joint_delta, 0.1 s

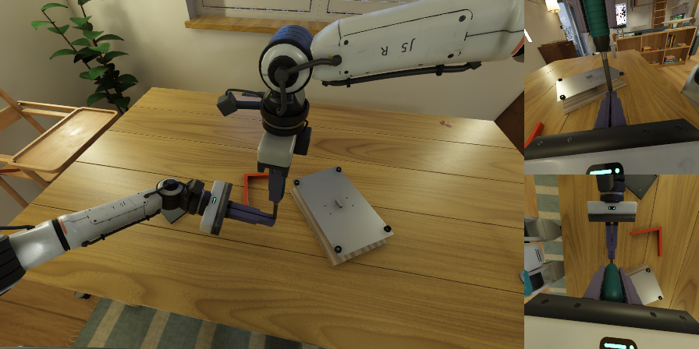R joints 113 14 -110 97 -69 73 -1, 422 -19 992, 0 0 -100, 97 -22 0, 31. L joints 43 38 -73 81 -41 49 -100, 423 -8 851, -8 -95 -30, -100 9 0, 2. Torso joints 393. Base. Camera 148 3 1358, 65 2 -76, 4 -100 0

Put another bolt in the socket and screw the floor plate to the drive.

R498502501501498501488470 L498499502499503502497499
